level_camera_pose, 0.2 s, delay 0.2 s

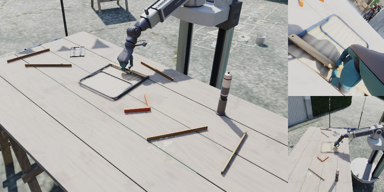R -88 836 1513, 9 99 7, -59 11 -80, 0, tips 18 34 104, 19 61 104, 7 33 72, -8 29 65, -17 31 57. Base. Camera 853, 1 56 83, 100 -1 0
R478709628509599507441511420000t500500500i500500500m500500500r500500500l500500500 B500500500

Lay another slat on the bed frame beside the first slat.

R478709628509599507441511420007t500493501i499507501m500502508r499500503l500500508
